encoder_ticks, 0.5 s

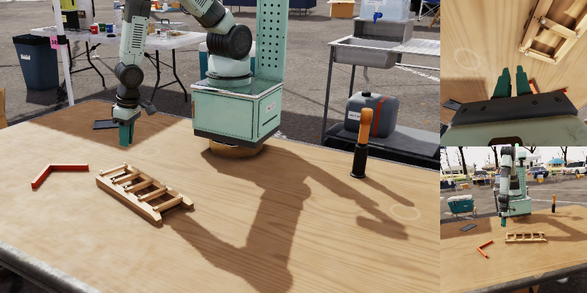R joints 15 42 -11 129 8 5 44, 336 -214 99, 3 -14 -99, 97 26 0, 16. Camera 1232 675 616, -78 -47 -40, -52 86 0
2223,2521,1922,3514,2135,2104,2546,16

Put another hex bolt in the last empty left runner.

2635,2548,2087,3397,2071,2319,2328,12
